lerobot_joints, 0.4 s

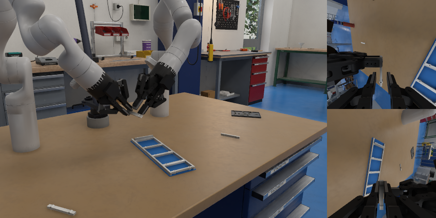R joints -23 28 -28 122 -51 44 39, 403 -121 186, 0 71 -71, 0 71 71, 9. L joints 41 31 20 109 -77 52 32, 435 -80 195, 0 -71 -70, 0 70 -71, 24. Camera 1093 -584 408, -71 65 -26, 67 74 1
{"right_j1.pos": -23.1, "right_j2.pos": 27.6, "right_j3.pos": -28.3, "right_j4.pos": 122.2, "right_j5.pos": -50.7, "right_j6.pos": 43.5, "right_j7.pos": 38.7, "right_grip.pos": 10, "left_j1.pos": 41.3, "left_j2.pos": 31.2, "left_j3.pos": 20.4, "left_j4.pos": 108.8, "left_j5.pos": -77.5, "left_j6.pos": 51.8, "left_j7.pos": 32.4, "left_grip.pos": 28}

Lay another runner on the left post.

{"right_j1.pos": -23.1, "right_j2.pos": 27.6, "right_j3.pos": -28.3, "right_j4.pos": 122.2, "right_j5.pos": -50.7, "right_j6.pos": 43.5, "right_j7.pos": 38.7, "right_grip.pos": 0, "left_j1.pos": 42.5, "left_j2.pos": 31.9, "left_j3.pos": 19.7, "left_j4.pos": 109.0, "left_j5.pos": -78.5, "left_j6.pos": 50.2, "left_j7.pos": 32.5, "left_grip.pos": 28}
